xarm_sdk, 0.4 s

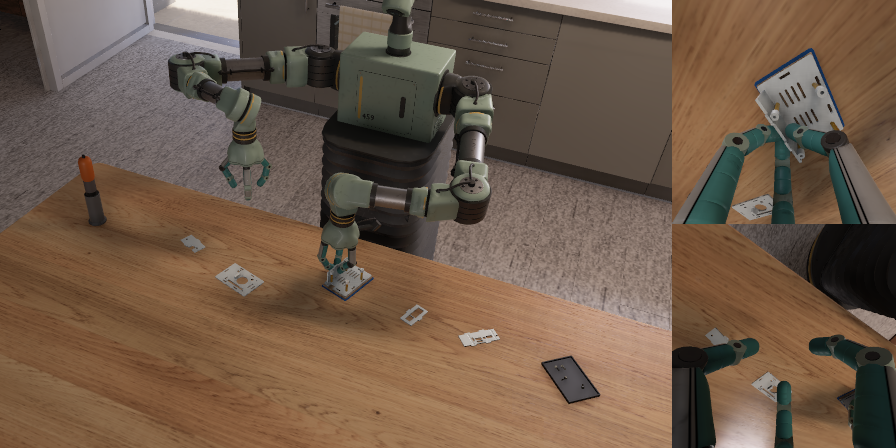R 401 -263 139, 0 0 -100, -3 100 0, 62, tips 0 -39 141, 34 19 141, -34 20 141. L 478 30 40, -2 -4 -100, 31 95 -4, 5, tips 0 11 146, 7 -7 146, -8 -7 145. Base. Camera 1665 474 1158, -74 -28 -61, -39 92 4
right.set_servo_cartesian([401.4, -262.9, 139.2, 179.7, 0.2, -178.3])
right.set_gripper_position(371)
right.move_thumb(0.0, -38.9, 140.8)
right.move_index(34.1, 19.5, 140.8)
right.move_middle(-33.6, 19.5, 140.8)
left.set_servo_cartesian([478.3, 29.7, 40.0, -177.4, -0.1, 161.9])
left.set_gripper_position(27)
left.move_thumb(0.0, 10.5, 146.4)
left.move_index(6.6, -6.8, 145.9)
left.move_middle(-8.1, -7.0, 145.4)
base.move(0.0, 0.0, 0.0)

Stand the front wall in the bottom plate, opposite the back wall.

right.set_servo_cartesian([401.2, -263.1, 139.3, 179.7, 0.2, -178.3])
right.move_thumb(0.0, -39.2, 141.3)
right.move_index(34.4, 19.8, 141.4)
right.move_middle(-33.6, 19.4, 140.9)
left.set_servo_cartesian([476.8, 26.8, 42.8, -177.5, -0.1, 161.9])
left.set_gripper_position(114)
left.move_thumb(0.0, 17.1, 146.4)
left.move_index(15.7, -9.7, 146.4)
left.move_middle(-14.7, -8.4, 146.3)
